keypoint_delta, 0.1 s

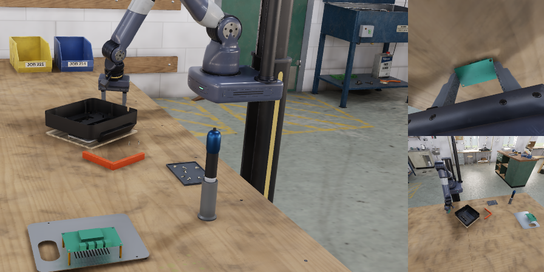R -294 646 2098, -1 97 23, -100 0 -4, 63. Base. Camera 664, 3 33 94, 100 -8 0

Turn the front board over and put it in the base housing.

R500498500491499500509499501 B500500500
